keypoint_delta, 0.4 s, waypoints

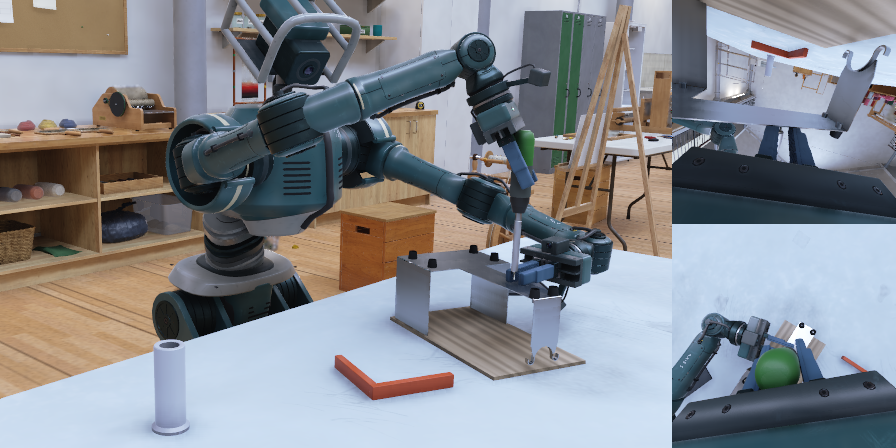R 301 175 1252, 44 88 -15, -34 1 -94, 32. L 301 334 1259, -76 5 -64, 65 0 -76, 14. Base. Camera 465, 0 20 98, 100 -2 0

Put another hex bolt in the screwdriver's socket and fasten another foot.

R499479502489499468511499529 L513465538504527501500535509 B500500500
